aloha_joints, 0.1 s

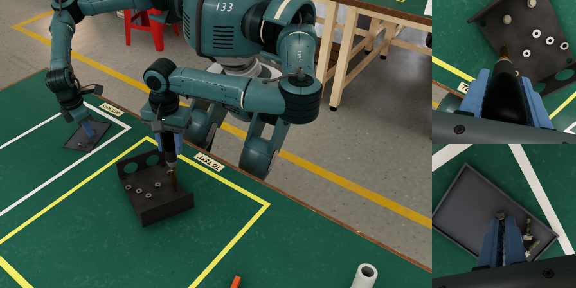R joints 74 56 -95 102 -92 79 -117, 396 -264 29, -20 6 -98, 30 95 0, 5. L joints 92 35 -91 110 -88 90 -85, 410 109 169, 0 1 -100, 33 -94 -1, 36. Torso joints 357. Base. Camera 961 697 867, -59 -47 -65, -62 79 -1
[1.605, 0.616, -1.596, 1.926, -1.544, 1.564, -1.491, 0.33, 1.288, 0.985, -1.653, 1.778, -1.603, 1.383, -2.045, 0.04, 0.357, 0.000, 0.000, 0.000]

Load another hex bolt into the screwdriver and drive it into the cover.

[1.633, 0.621, -1.566, 1.928, -1.502, 1.591, -1.493, 0.00, 1.310, 1.003, -1.617, 1.786, -1.536, 1.407, -2.033, 0.00, 0.357, 0.000, 0.000, 0.000]
